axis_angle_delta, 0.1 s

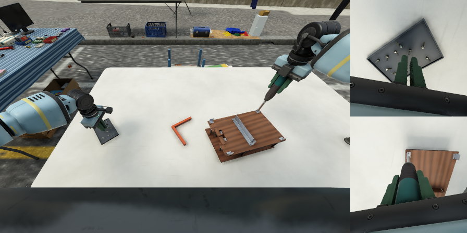R 604 -446 248, 0 -1 -100, -87 -50 0, 33. L 527 384 41, -1 0 -100, -99 12 1, 7. Base. Camera 160 0 604, 62 0 -78, 0 -100 0

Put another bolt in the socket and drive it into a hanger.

right position: 0.0 0.0 -0.1; rotation: 0.26 -0.96 -0.05 0.3; gripper: 0.1
left position: 0.0 0.0 0.0; gripper: 0.8
base: 0.0 0.0 0.0
